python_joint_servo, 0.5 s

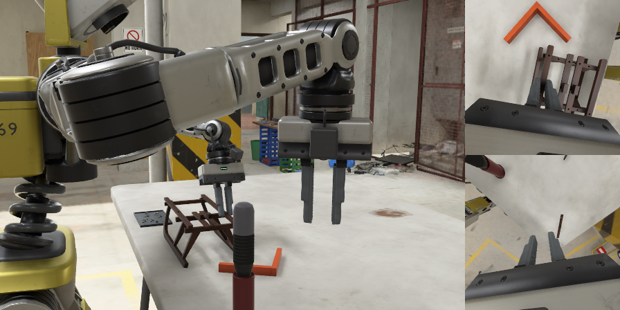R joints 116 90 -102 116 -84 102 -33, 330 -410 271, 0 0 -100, 87 -50 0, 24. L joints 62 62 -78 108 -91 68 -47, 402 211 101, 0 -35 -94, -100 0 1, 11. Torso joints 418. Base. Camera 24 -956 447, 32 93 -16, 95 -32 0
right.servo_j([2.017, 1.567, -1.780, 2.023, -1.461, 1.780, -0.583])
right.gripper.move(0.024)
left.servo_j([1.091, 1.078, -1.366, 1.893, -1.594, 1.186, -0.825])
left.gripper.move(0.011)
torso.move(0.418)
base.move(0.000, 0.000, 0.000)

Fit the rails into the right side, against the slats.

left.servo_j([1.085, 1.077, -1.368, 1.887, -1.596, 1.181, -0.831])
left.gripper.move(0.000)
